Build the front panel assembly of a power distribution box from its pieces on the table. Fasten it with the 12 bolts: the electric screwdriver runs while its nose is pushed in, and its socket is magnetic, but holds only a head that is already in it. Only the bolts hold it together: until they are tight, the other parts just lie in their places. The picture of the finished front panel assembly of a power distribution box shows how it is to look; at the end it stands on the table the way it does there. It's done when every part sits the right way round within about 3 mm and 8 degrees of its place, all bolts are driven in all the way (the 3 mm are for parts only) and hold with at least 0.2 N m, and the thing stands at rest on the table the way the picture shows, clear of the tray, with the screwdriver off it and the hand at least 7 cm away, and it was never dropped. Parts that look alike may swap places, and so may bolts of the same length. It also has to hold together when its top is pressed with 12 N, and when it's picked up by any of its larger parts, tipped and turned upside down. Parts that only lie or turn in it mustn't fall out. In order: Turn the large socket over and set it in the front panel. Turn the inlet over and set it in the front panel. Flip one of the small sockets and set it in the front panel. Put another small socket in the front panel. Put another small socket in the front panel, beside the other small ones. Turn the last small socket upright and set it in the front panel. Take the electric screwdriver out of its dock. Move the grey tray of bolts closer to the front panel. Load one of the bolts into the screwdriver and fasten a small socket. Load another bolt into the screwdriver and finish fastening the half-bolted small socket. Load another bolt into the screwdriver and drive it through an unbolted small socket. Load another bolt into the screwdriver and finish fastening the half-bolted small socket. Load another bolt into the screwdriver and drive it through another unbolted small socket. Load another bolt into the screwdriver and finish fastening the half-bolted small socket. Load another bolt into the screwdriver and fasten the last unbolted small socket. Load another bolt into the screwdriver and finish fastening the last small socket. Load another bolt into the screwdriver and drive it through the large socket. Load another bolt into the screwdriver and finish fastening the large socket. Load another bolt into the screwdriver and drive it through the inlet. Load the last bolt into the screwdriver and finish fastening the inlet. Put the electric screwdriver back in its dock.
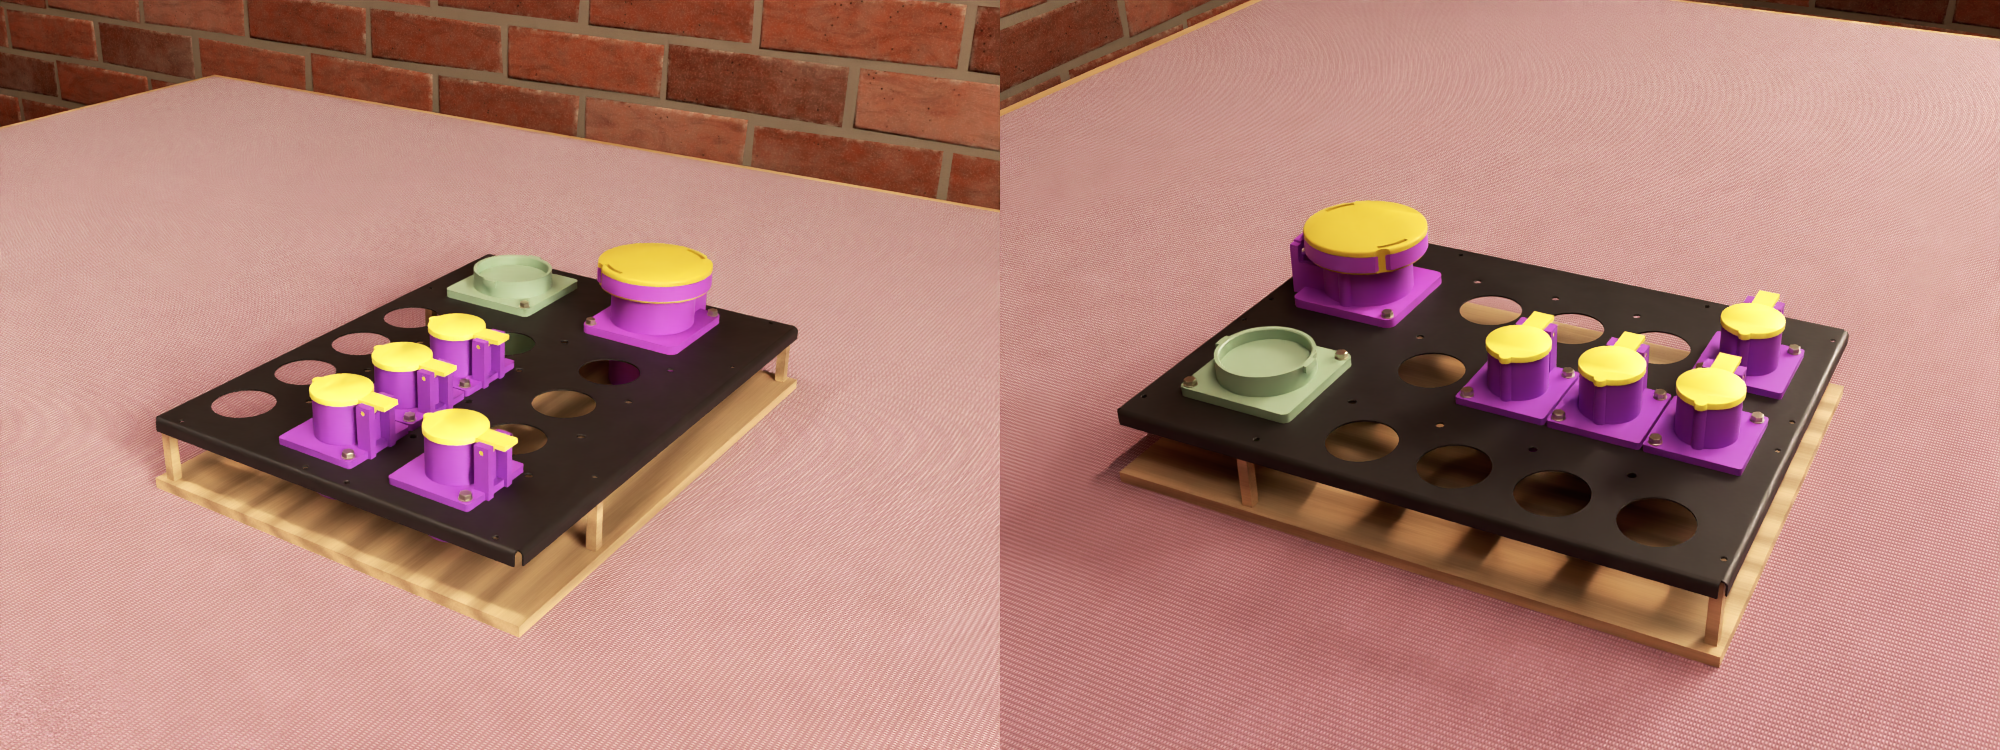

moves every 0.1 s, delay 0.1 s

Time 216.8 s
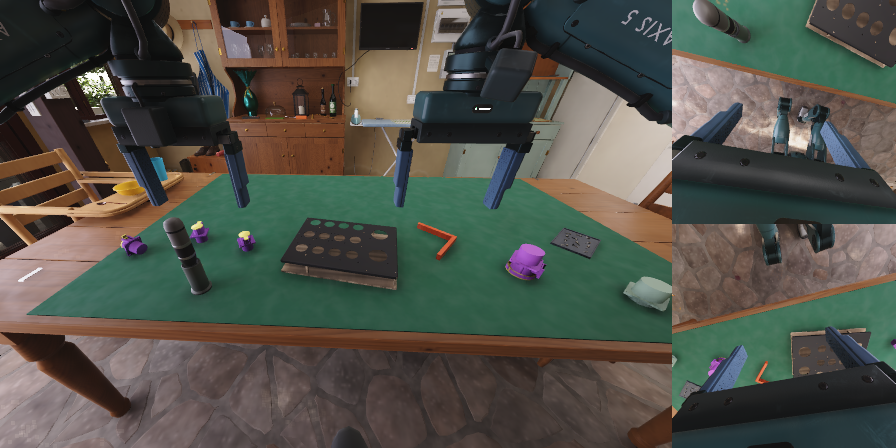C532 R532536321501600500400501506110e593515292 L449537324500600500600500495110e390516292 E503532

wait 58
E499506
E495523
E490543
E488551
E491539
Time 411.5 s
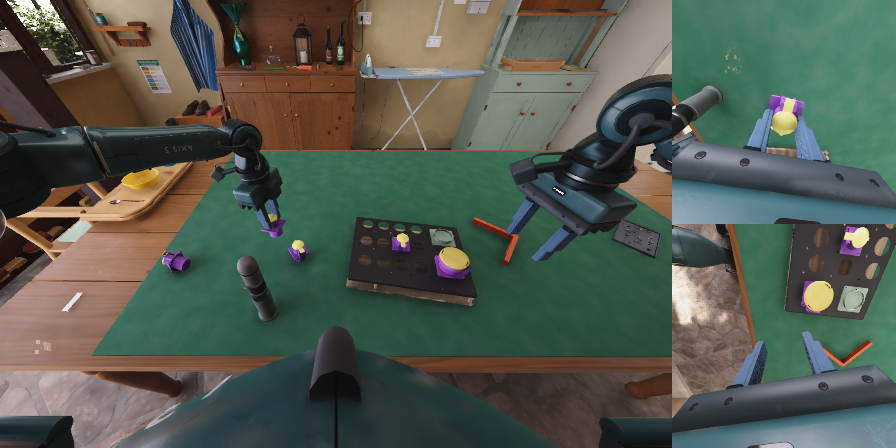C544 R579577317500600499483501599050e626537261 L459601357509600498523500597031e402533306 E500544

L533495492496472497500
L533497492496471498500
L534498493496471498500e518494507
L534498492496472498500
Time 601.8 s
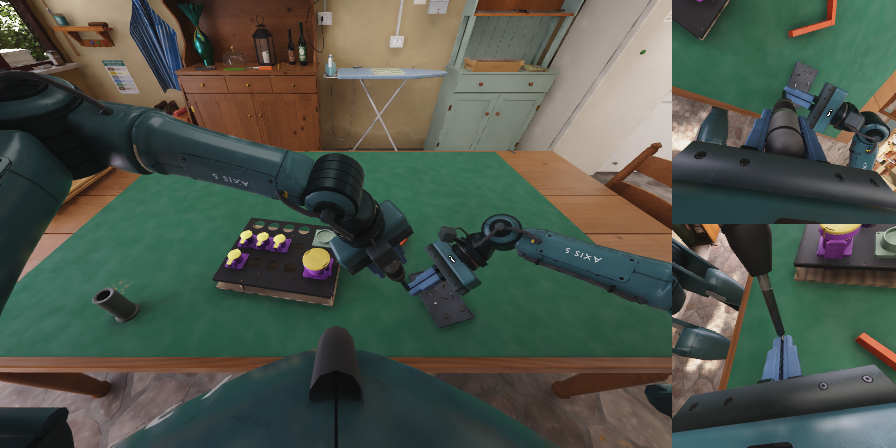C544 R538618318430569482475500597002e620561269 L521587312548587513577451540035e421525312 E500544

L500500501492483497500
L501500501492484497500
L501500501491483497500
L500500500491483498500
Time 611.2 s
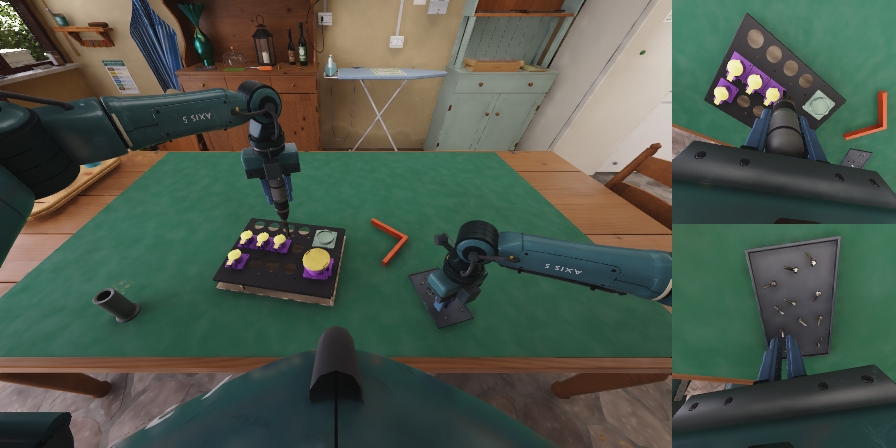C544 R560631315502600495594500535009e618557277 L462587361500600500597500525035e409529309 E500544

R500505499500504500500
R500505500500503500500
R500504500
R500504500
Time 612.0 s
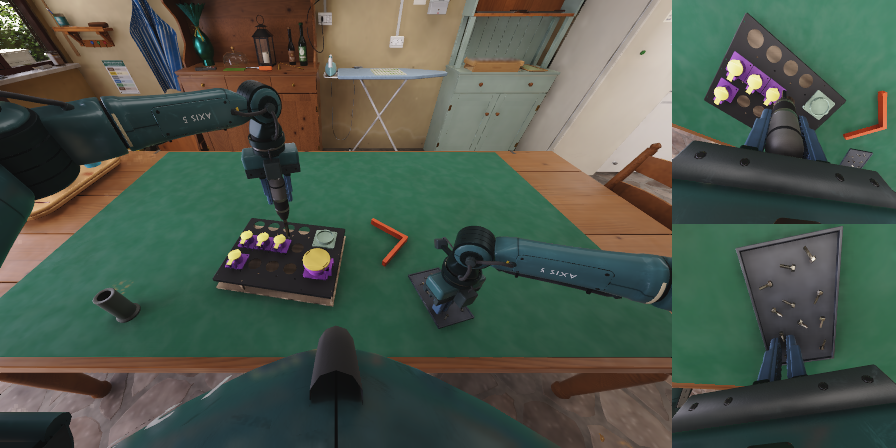C544 R560634315502600495595500532009e617558277 L462587361500600500597500525035e409529309 E500544

R500501500
R500501500
R500502500
R499502500
R500500500
hold
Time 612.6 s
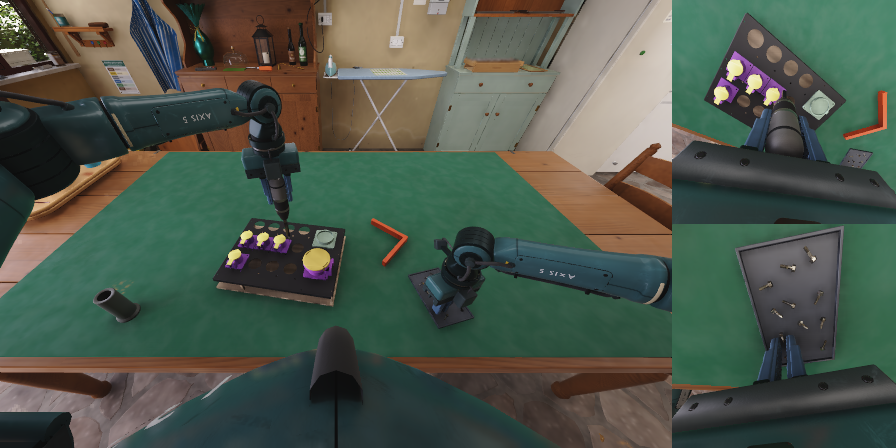C544 R560635315502600495595500532009e617558277 L462587361500600501597500525035e409529309 E500544

hold
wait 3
R499500500500500500491
hold
hold
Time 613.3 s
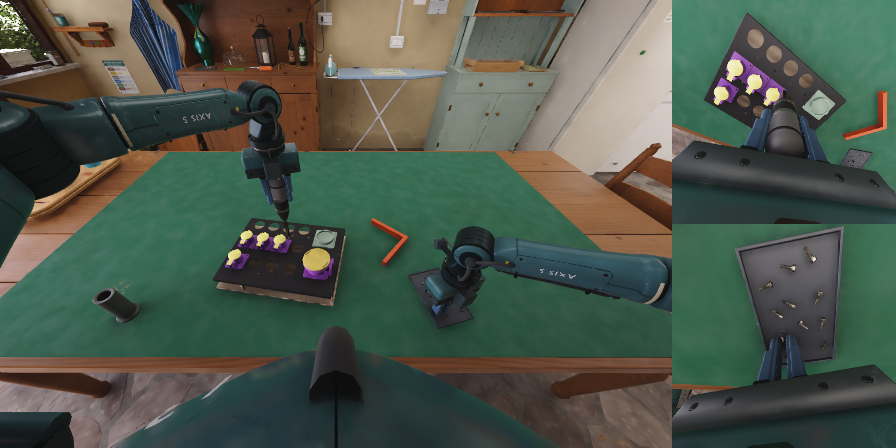C544 R559635315502600495595500532003e617558277 L462587361500600500597500525035e409529309 E500544

hold
hold
hold
hold
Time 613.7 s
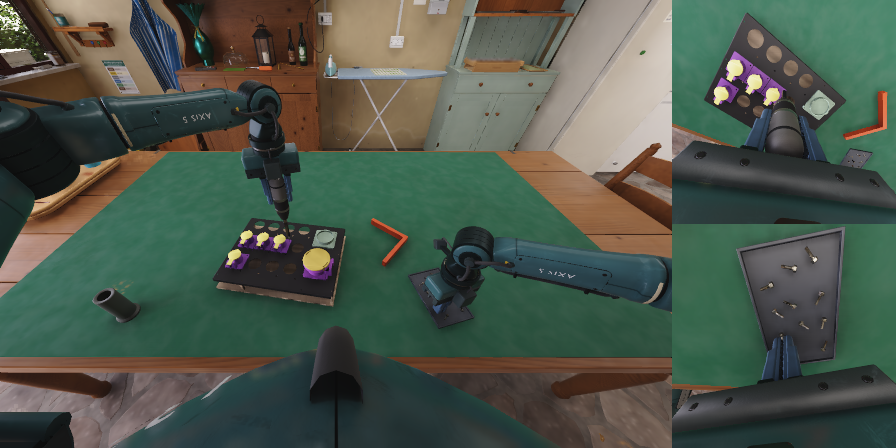C544 R559635315502600495595500532002e617558277 L462587361500600500597500525035e409529309 E500544

hold
hold
hold
hold
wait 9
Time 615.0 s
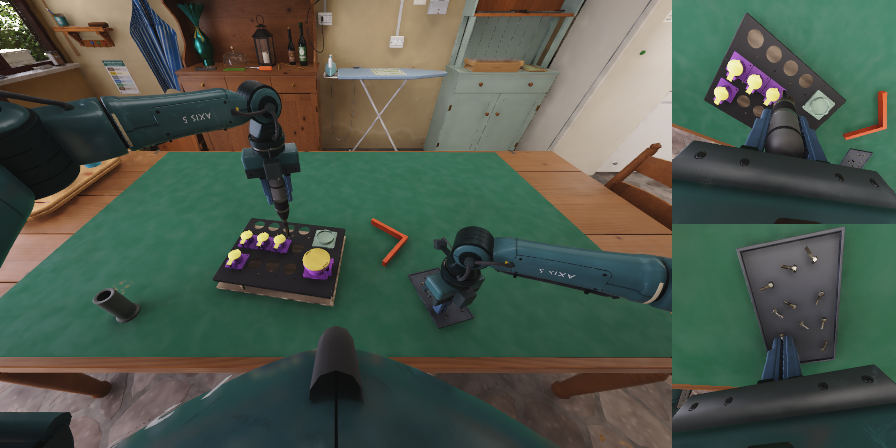C544 R559635315502600495595500532002e617558277 L462587361500600500597500525035e409529309 E500544

hold
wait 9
L500500499
L501502498
L501503499
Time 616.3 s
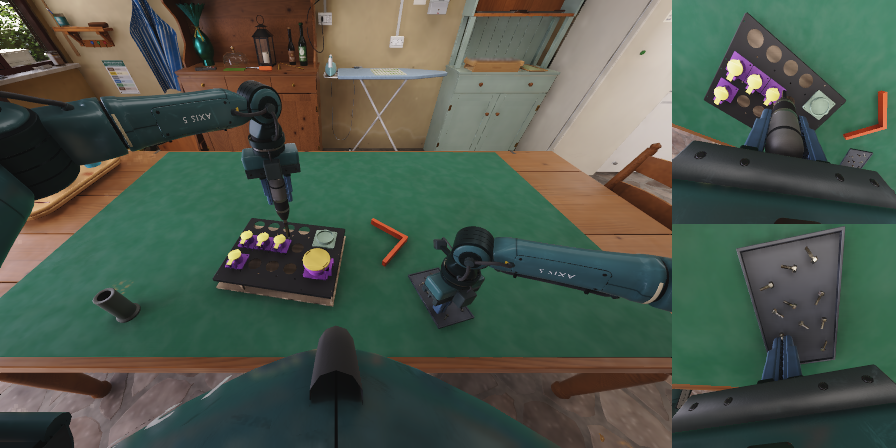C544 R559635315502600495595500532002e617558277 L463588361500600501597500525035e409529309 E500544

L500502500
L500501500
L500501500
L500501499
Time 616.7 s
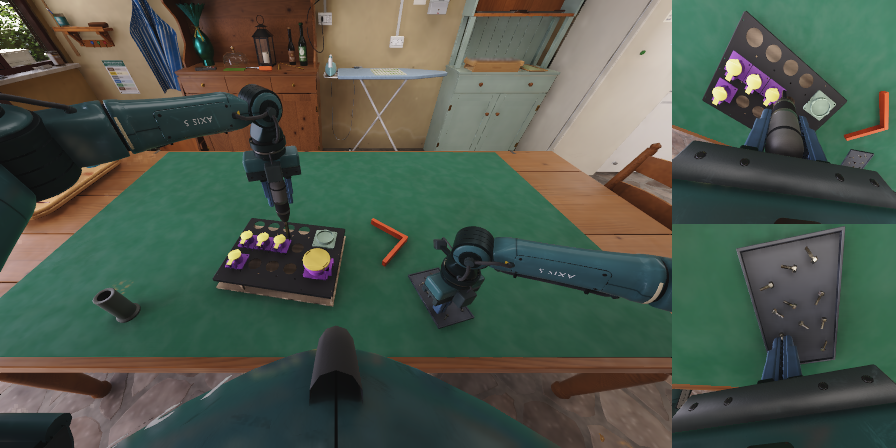C544 R559635315502600495595500532002e617558277 L463589361500600501597500525035e409530309 E500544

hold
L500501500
L500502500
L500499500
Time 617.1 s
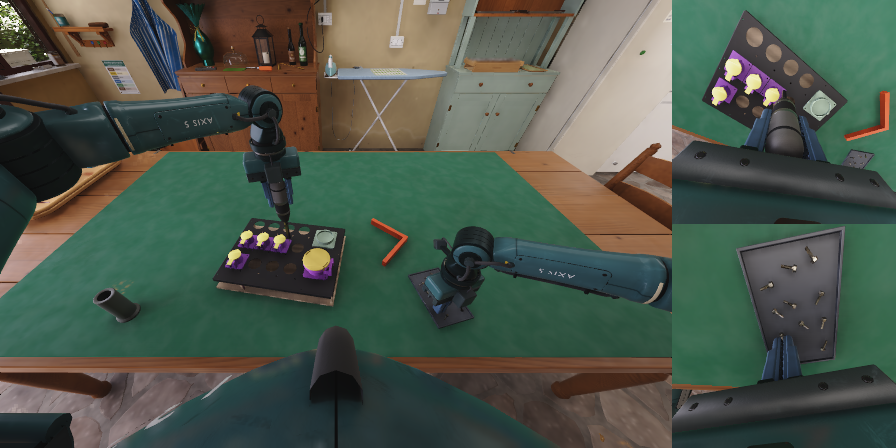C544 R559635315502600495595500532002e617558277 L463589361500600501597500525035e409530309 E500544

hold
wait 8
L500500500
L500500499
hold
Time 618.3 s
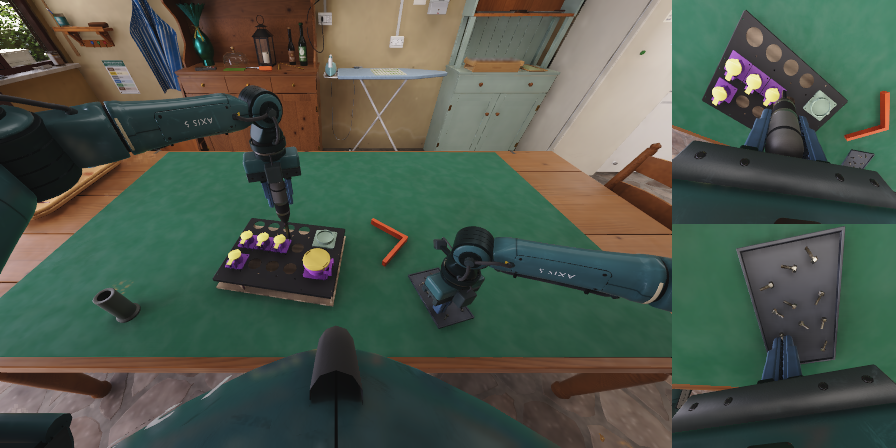C544 R559635315502600495595500532002e617558277 L463589361500600500597500525035e409530309 E500544

L501499499
L501499500
L500500501
hold
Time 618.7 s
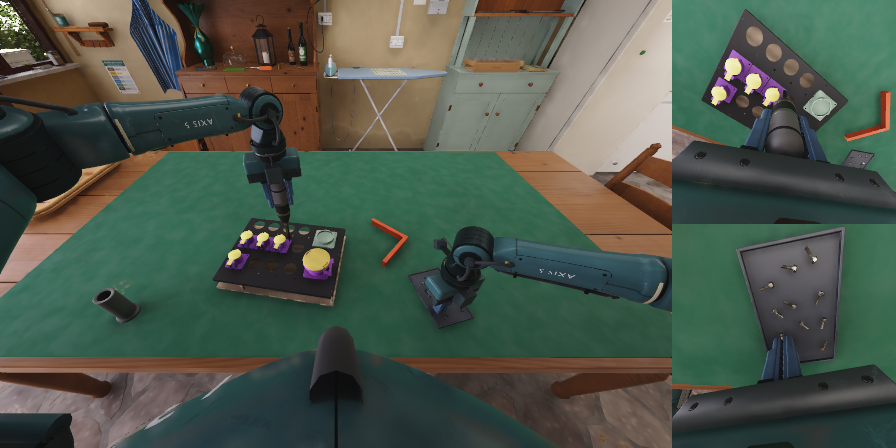C544 R559635315502600495595500532002e617558277 L463589361500600501597500525035e409530309 E500544

hold
L500499500
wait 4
Le498513501
hold
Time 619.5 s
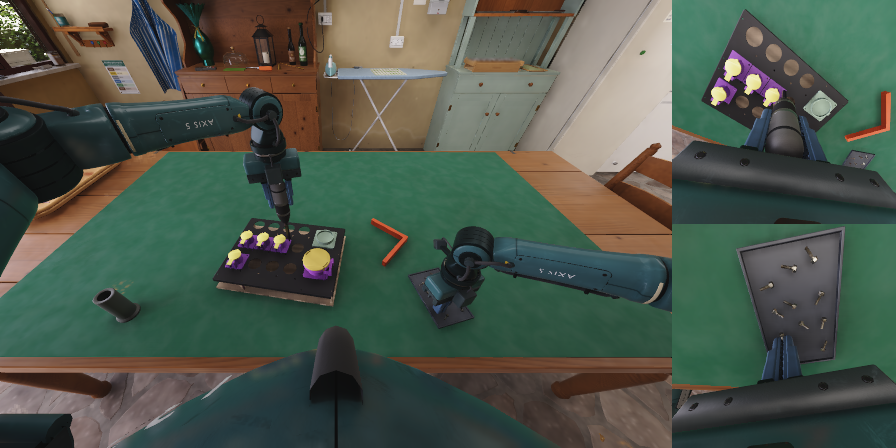C544 R559635315502600495595500532002e617558277 L463590361500600500597500525035e409532309 E500544

L500500500
L501500500
L501501500
L500501500
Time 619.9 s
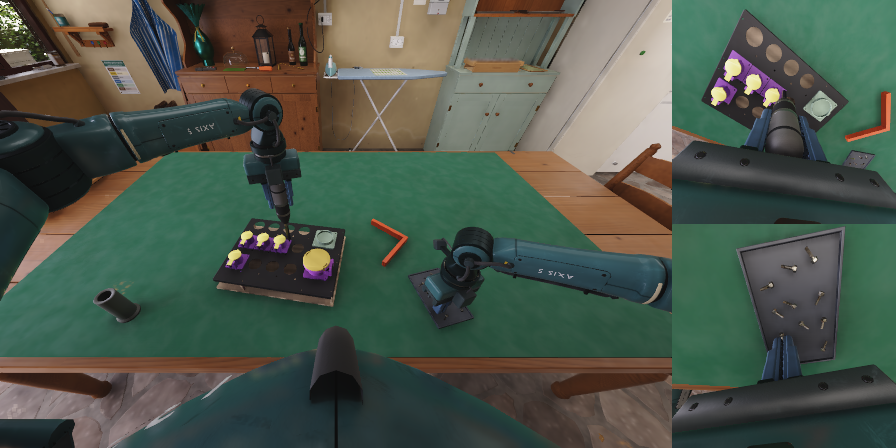C544 R559635315502600495595500532002e617558277 L463590361500600500597500525035e408534309 E500544

L500501500
L500501500
L500501500
L500502500
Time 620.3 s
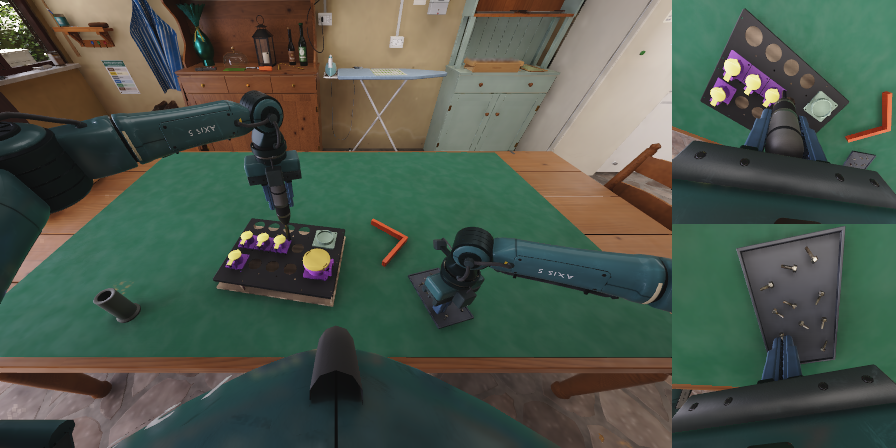C544 R559635315502600495595500532002e617558277 L463591361500600500597500525035e408534309 E500544

L500499500
hold
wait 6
L500500501
L500502501
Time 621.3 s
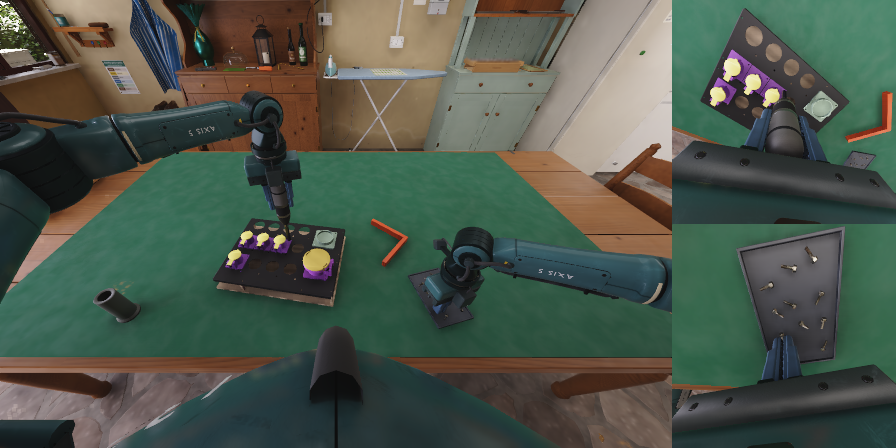C544 R559635315502600495595500532002e617558277 L463591361500600500597500525035e408534309 E500544

L500504501
L500506500
L500507500
hold
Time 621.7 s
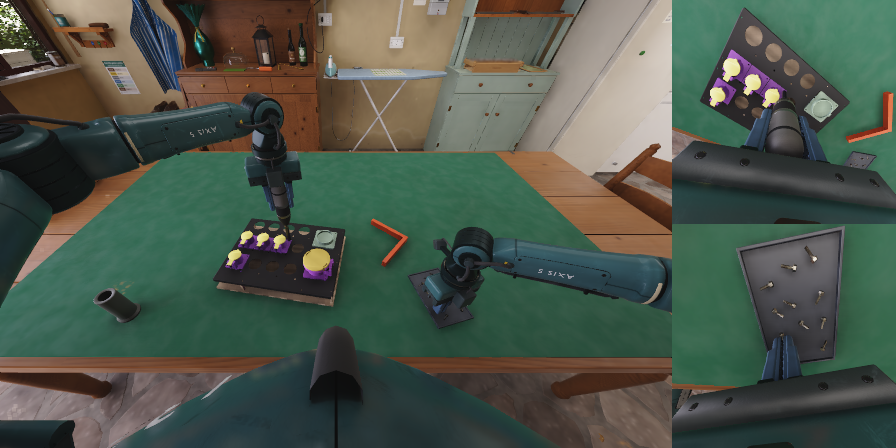C544 R559635315502600495595500532002e617558277 L463592361500600500597500525035e409535310 E500544

hold
hold
hold
L500505500
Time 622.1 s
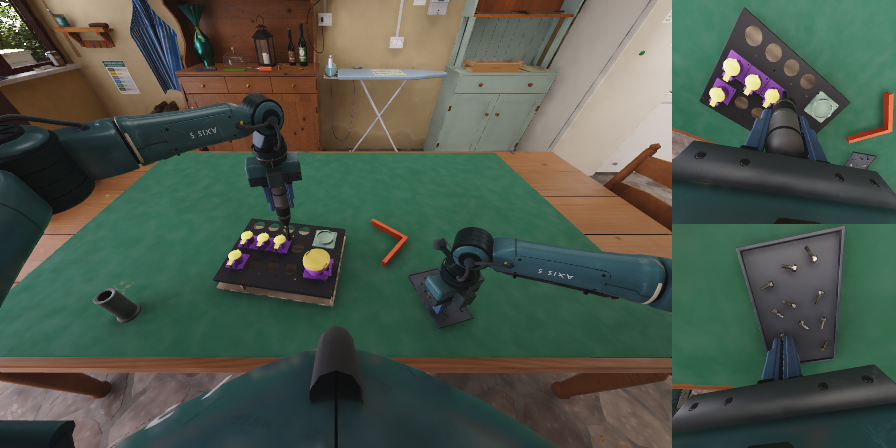C544 R559635315502600495595500532002e617558277 L463592361500600500597500525035e409535310 E500544

hold
hold
hold
L500505500
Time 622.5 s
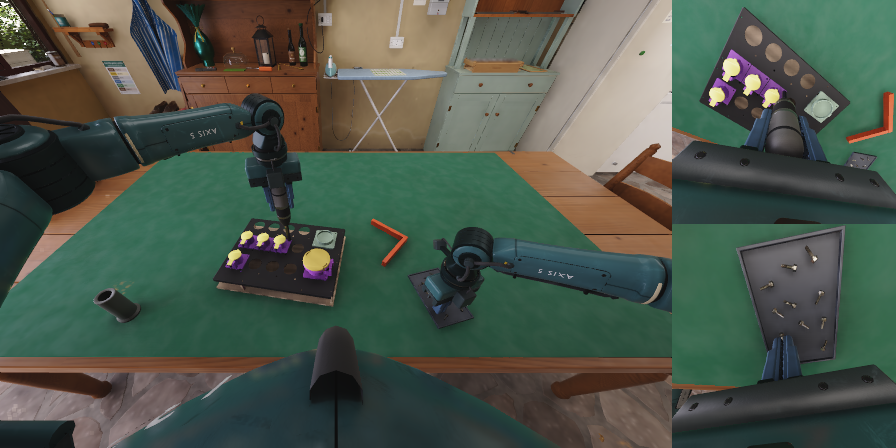C544 R559635315502600495595500532002e617558277 L463592361500600500597500525035e408535310 E500544

hold
L500506501
hold
hold
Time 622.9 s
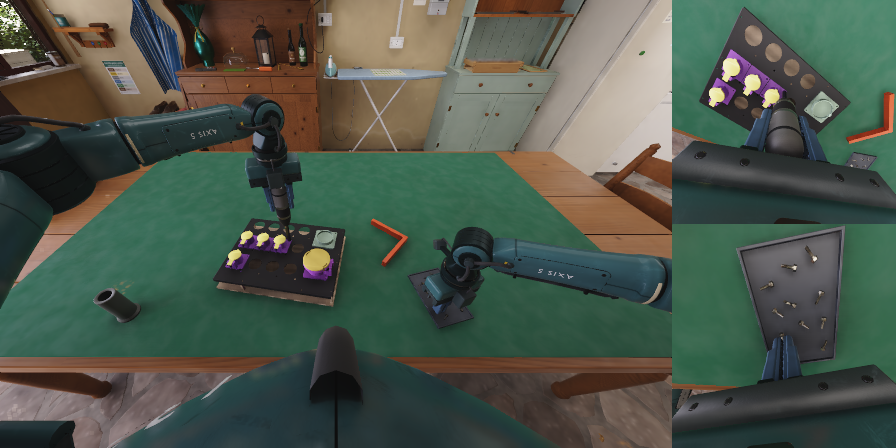C544 R559635315502600495595500532002e617558277 L463592361500600500597500525035e409535310 E500544

hold
hold
hold
hold
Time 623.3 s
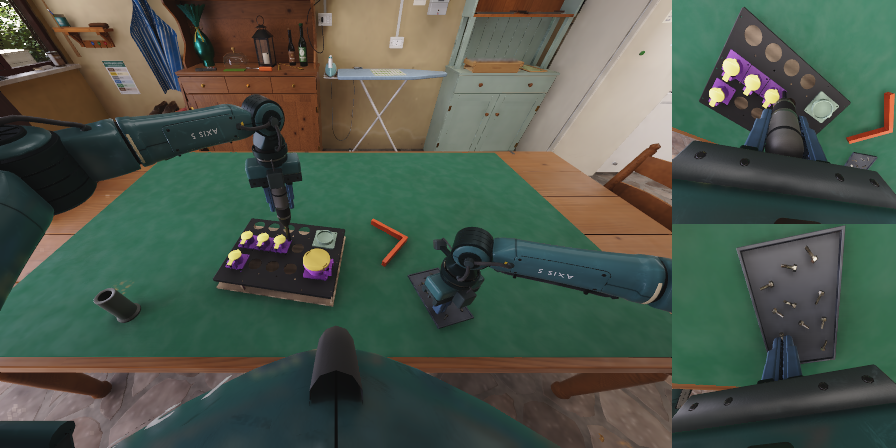C544 R559635315502600495595500532002e617558277 L463592361500600500597500525035e409535310 E500544

L500505500
hold
hold
hold
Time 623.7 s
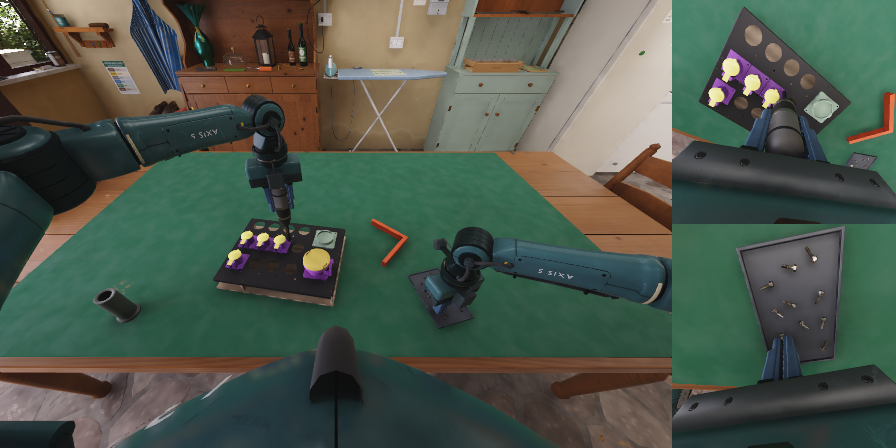C544 R559635315502600495595500532002e617558277 L463593361500600500597500525035e409535310 E500544

L500505501
hold
L500506500
hold
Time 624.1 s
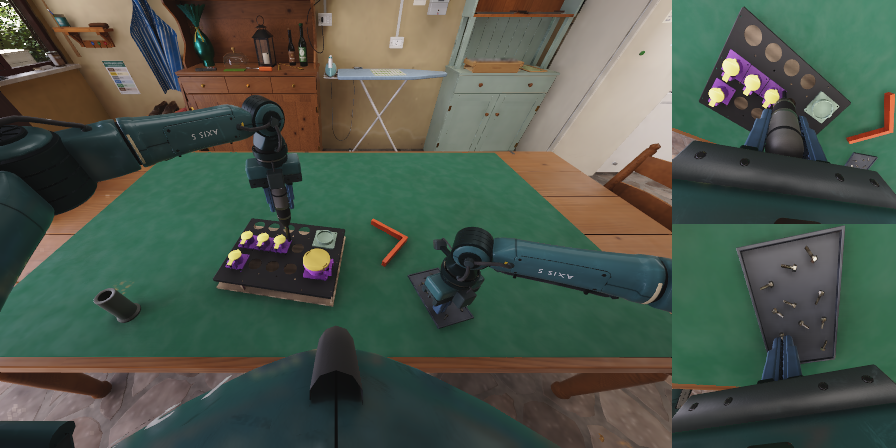C544 R559635315502600495595500532002e617558277 L463593361500600500597500525035e409535310 E500544

hold
L500505501
hold
hold
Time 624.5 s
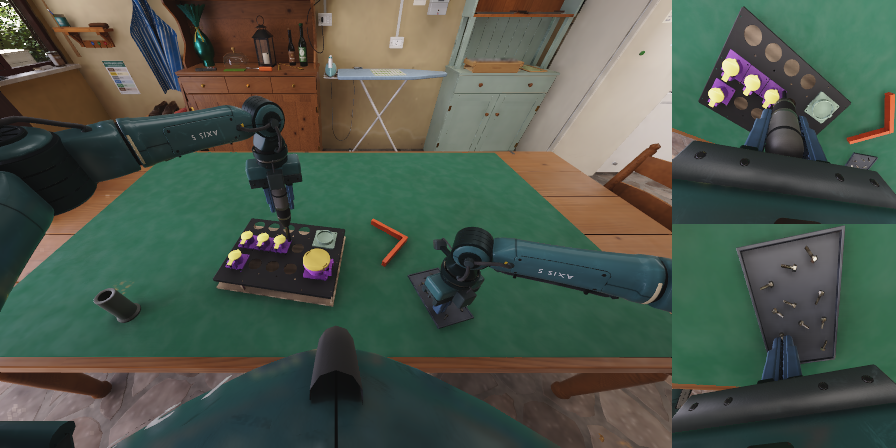C544 R559635315502600495595500532002e617558277 L463593361500600500597500525035e409535310 E500544

hold
hold
hold
hold
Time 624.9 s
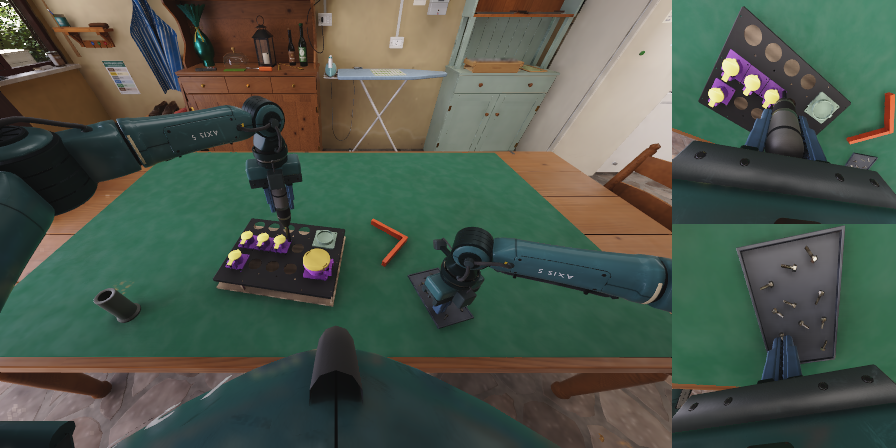C544 R559635315502600495595500532002e617558277 L463593361500600500596500526035e409535310 E500544

hold
hold
hold
hold
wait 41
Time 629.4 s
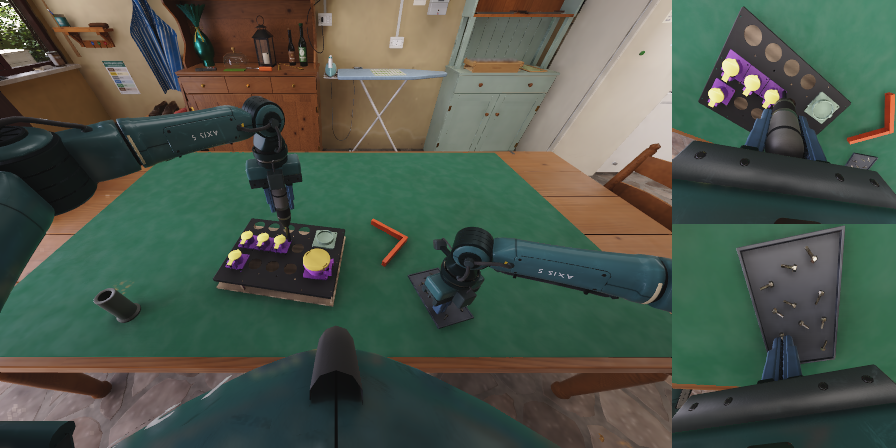C544 R559635315502600495595500532002e617558277 L463593361500600500597500525035e409535310 E500544

L500504500
R500498500 L500503500
R500495500500499500500 L500501501
R498493500500497502500 L500498501
R496492500499494504500 L500493500
